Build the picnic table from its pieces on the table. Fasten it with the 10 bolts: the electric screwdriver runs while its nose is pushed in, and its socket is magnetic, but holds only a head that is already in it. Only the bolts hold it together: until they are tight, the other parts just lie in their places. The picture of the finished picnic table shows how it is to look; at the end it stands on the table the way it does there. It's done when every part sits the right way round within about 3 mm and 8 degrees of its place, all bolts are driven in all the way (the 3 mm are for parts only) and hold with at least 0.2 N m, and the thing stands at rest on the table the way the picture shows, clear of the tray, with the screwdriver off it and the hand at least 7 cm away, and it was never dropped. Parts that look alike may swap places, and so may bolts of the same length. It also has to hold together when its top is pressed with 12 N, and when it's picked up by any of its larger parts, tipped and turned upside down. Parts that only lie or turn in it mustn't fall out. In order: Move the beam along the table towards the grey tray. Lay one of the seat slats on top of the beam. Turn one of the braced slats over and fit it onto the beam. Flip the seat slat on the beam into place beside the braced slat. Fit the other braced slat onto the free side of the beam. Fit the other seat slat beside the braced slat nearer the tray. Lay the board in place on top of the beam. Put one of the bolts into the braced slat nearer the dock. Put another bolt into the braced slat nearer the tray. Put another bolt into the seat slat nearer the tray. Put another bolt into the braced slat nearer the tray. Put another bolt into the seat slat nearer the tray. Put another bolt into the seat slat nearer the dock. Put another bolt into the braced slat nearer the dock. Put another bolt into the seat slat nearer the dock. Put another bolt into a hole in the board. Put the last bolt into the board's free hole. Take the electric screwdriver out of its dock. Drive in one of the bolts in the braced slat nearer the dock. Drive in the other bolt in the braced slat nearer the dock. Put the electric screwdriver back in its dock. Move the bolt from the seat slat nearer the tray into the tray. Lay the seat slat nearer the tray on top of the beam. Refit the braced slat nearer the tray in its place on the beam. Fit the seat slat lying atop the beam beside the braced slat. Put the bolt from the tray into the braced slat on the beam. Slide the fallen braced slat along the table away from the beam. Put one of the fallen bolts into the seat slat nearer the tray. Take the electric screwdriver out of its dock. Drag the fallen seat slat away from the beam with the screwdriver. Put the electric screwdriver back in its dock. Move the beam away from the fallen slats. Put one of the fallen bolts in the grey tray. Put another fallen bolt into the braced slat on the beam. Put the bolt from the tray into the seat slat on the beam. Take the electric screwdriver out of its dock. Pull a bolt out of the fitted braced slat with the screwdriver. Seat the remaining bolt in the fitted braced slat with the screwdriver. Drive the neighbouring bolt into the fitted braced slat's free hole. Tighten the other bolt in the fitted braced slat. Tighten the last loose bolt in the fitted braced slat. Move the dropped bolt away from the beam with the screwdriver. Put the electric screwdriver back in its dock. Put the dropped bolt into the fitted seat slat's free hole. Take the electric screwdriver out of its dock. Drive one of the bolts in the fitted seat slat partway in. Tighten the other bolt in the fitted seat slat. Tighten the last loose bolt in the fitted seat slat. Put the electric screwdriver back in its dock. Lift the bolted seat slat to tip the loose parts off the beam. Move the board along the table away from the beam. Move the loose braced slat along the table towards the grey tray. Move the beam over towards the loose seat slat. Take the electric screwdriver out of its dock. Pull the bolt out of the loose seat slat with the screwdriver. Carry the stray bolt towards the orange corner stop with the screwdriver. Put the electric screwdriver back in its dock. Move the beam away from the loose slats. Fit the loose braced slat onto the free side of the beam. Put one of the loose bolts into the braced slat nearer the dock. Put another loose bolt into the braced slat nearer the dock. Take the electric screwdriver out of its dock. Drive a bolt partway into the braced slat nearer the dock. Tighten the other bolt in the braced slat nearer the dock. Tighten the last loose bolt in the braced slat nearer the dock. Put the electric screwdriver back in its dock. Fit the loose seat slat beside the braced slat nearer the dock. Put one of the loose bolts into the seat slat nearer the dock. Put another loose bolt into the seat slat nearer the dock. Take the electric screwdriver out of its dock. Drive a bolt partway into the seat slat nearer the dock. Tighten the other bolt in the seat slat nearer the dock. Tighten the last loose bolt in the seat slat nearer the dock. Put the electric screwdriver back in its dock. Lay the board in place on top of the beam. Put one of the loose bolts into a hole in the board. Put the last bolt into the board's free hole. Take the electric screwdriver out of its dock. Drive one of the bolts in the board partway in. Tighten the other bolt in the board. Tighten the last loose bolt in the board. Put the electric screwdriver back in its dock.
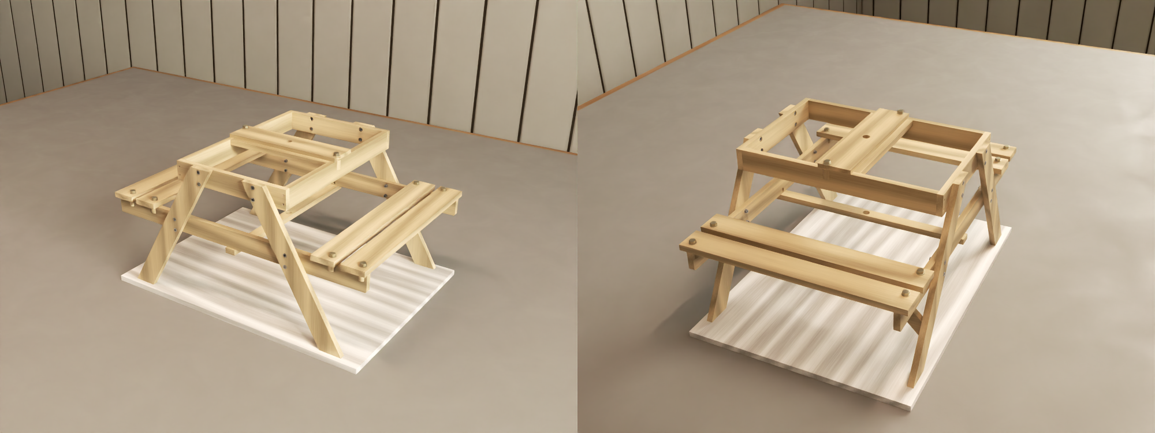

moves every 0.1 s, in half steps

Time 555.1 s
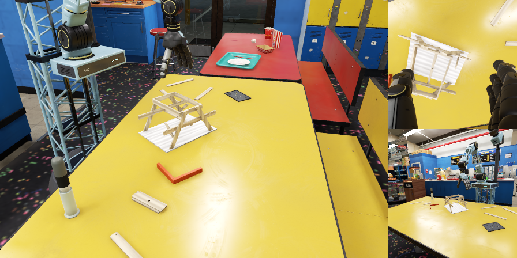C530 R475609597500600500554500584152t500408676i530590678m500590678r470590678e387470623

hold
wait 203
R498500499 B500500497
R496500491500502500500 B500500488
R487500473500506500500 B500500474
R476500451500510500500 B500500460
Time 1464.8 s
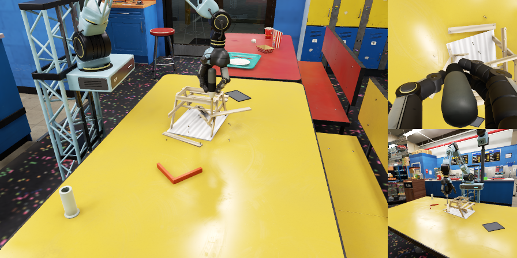C530 R520618558495600498425497566024t500479675i530520677m500526678r470595676e432478558

hold
hold
hold
hold
hold
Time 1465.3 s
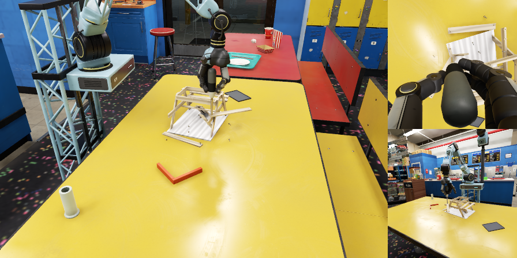C530 R520618558495600498425497566024t500479675i530520677m500526678r470595676e432478558

hold
hold
hold
hold
hold
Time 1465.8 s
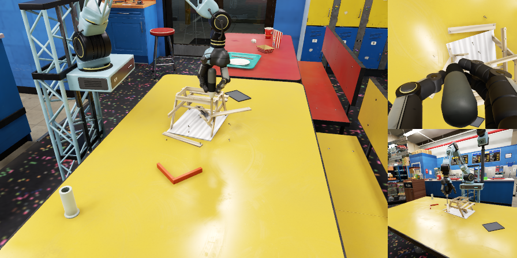C530 R520618558495600498425497566024t500479675i530520677m500526678r470595676e432478558

hold
hold
hold
hold
hold
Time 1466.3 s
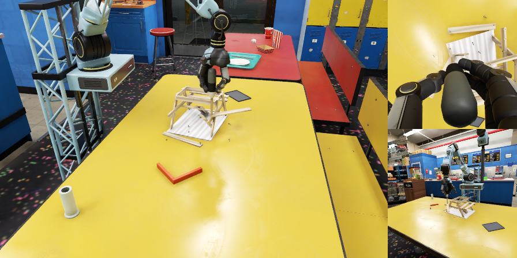C530 R520618558495600498425497566024t500479675i530520677m500526678r470595676e432478558

hold
hold
hold
hold
hold
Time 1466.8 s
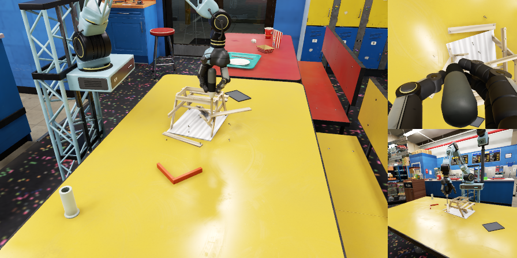C530 R520618558495600498425497566024t500479675i530520677m500526678r470595676e432478558

hold
hold
hold
hold
hold
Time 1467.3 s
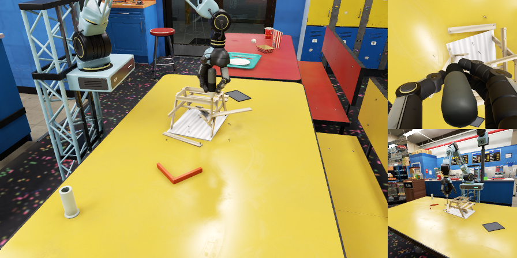C530 R520618558495600498425497566024t500479675i530520677m500526678r470595676e432478558

hold
hold
hold
hold
hold
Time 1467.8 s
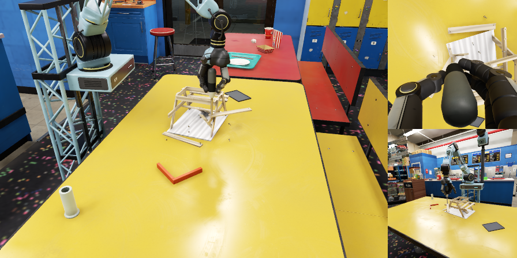C530 R520618558495600498425497566024t500479675i530520677m500526678r470595676e432478558

hold
hold
hold
hold
hold
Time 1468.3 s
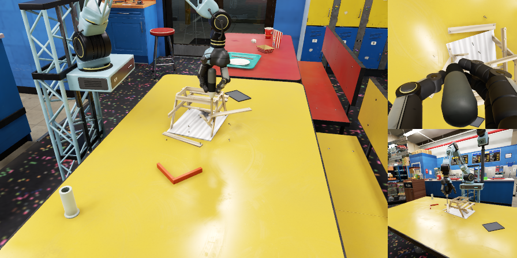C530 R520618558495600498425497566024t500479675i530520677m500526678r470595676e432478558

hold
hold
R497496501499480502500
R495496504499442502500
R493496505500412500500
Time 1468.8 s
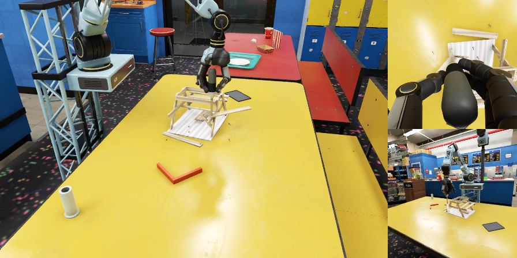C530 R520618559495600496409497542024t500479675i530520677m500526678r470595676e432478557

R490494506500402500500
R491494504500414500500
R496496503500450500500
R497496501
hold
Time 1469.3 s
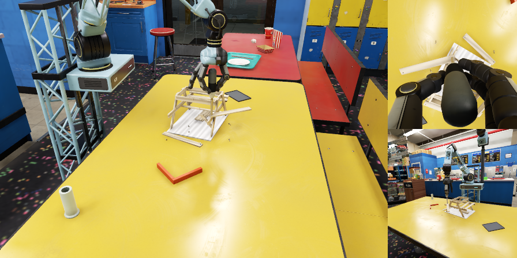C530 R518618560498600494400497493024t500479675i530520677m500526678r470595676e428479552

hold
hold
hold
hold
hold
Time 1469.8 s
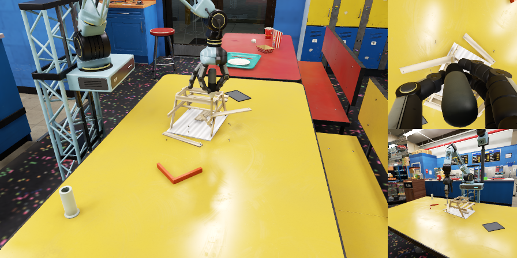C530 R518618560498600495400497493024t500479675i530520677m500526678r470595676e428479552

hold
hold
hold
hold
hold
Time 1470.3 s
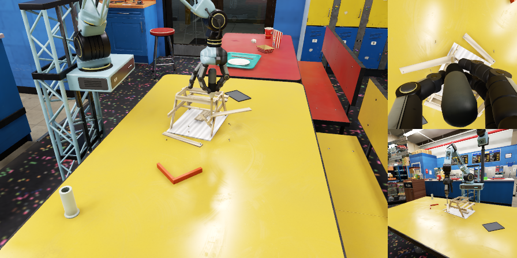C530 R518618560498600495400497493024t500479675i530520677m500526678r470595676e428479552

hold
hold
hold
hold
hold
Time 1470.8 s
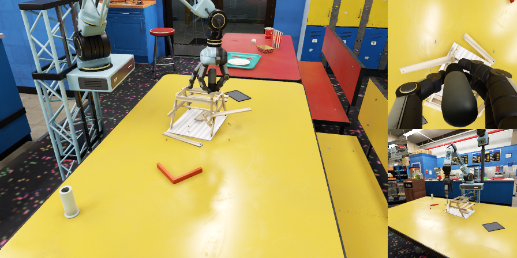C530 R518618560498600495400497493024t500479675i530520677m500526678r470595676e428479552

hold
hold
hold
hold
hold
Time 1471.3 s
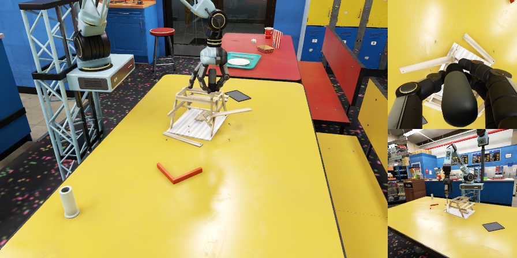C530 R518618560498600495400497493024t500479675i530520677m500526678r470595676e428479552

hold
hold
hold
hold
hold
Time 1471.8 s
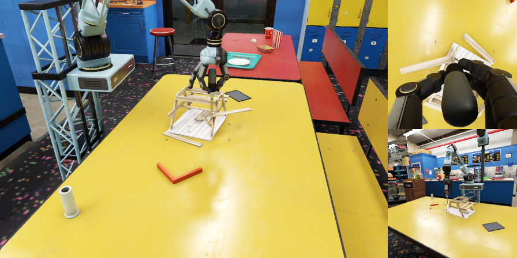C530 R518618560498600495400497493024t500479675i530520677m500526678r470595676e428479552

hold
hold
hold
hold
hold
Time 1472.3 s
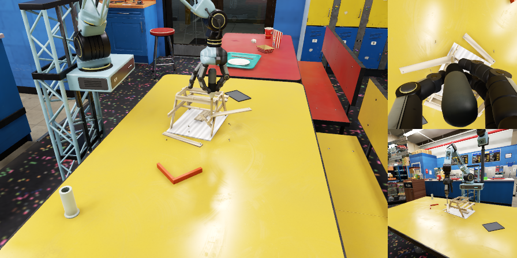C530 R518618560498600495400497493024t500479675i530520677m500526678r470595676e428479552

hold
hold
hold
hold
hold
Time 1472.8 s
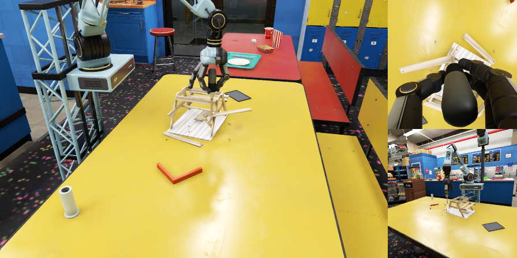C530 R518618560498600495400497493024t500479675i530520677m500526678r470595676e428479552

hold
hold
hold
hold
hold
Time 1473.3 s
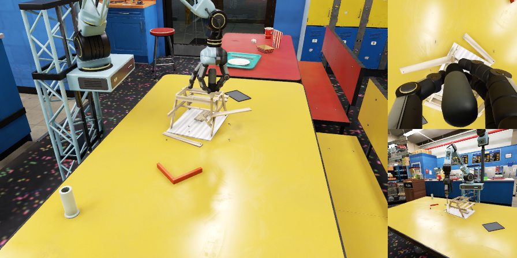C530 R518618560498600495400497493024t500479675i530520677m500526678r470595676e428479552

hold
hold
hold
hold
hold
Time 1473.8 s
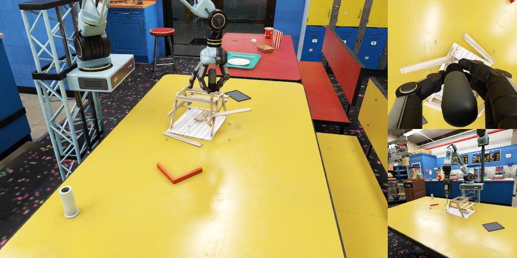C530 R518618560498600495400497493024t500479675i530520677m500526678r470595676e428479552

hold
hold
hold
hold
hold
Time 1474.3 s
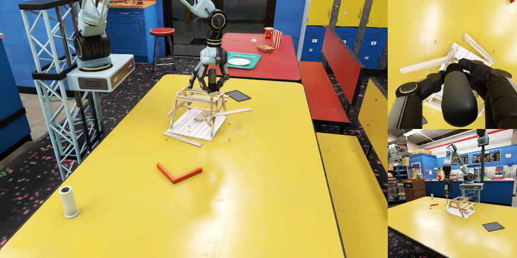C530 R518618560498600495400497493024t500479675i530520677m500526678r470595676e428479552

hold
hold
hold
hold
hold
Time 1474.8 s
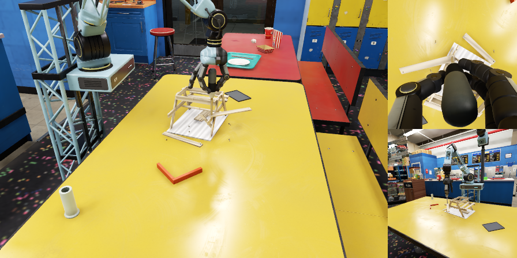C530 R518618560498600495400497493024t500479675i530520677m500526678r470595676e428479552

hold
hold
hold
hold
hold
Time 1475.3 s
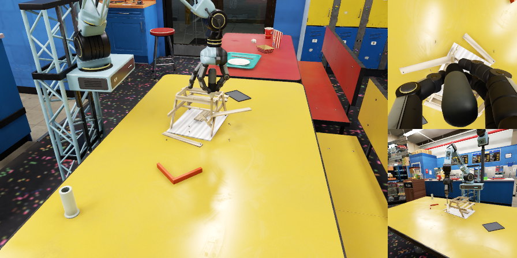C530 R518618560498600495400497493024t500479675i530520677m500526678r470595676e428479552

hold
hold
hold
hold
hold
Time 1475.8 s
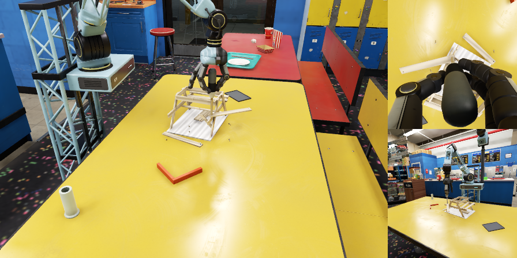C530 R518618560498600495400497493024t500479675i530520677m500526678r470595676e428479552

hold
hold
hold
hold
hold
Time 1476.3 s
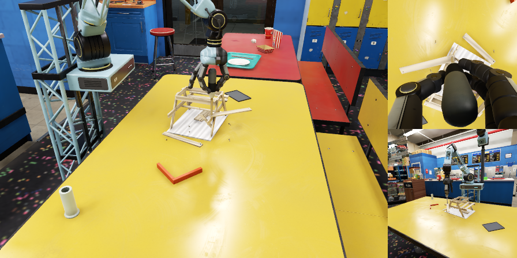C530 R518618560498600495400497493024t500479675i530520677m500526678r470595676e428479552

hold
hold
hold
hold
hold
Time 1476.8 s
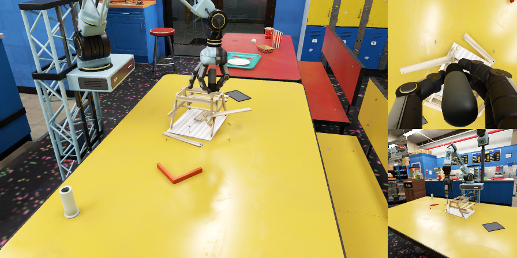C530 R518618560498600495400497493024t500479675i530520677m500526678r470595676e428479552

hold
hold
hold
hold
hold
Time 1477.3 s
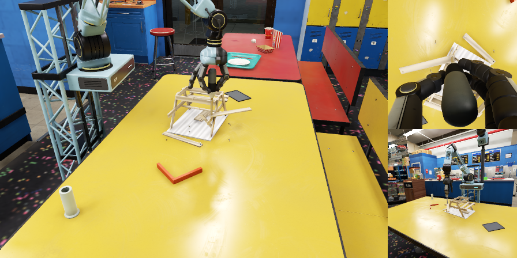C530 R518618560498600495400497493024t500479675i530520677m500526678r470595676e428479552

hold
hold
hold
hold
hold
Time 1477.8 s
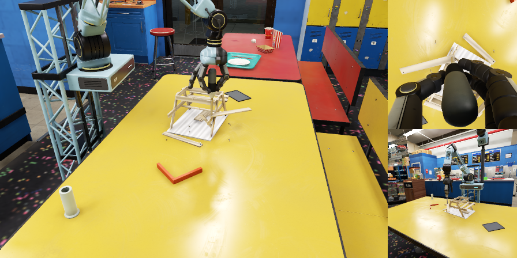C530 R518618560498600495400497493024t500479675i530520677m500526678r470595676e428479552

hold
hold
hold
hold
hold
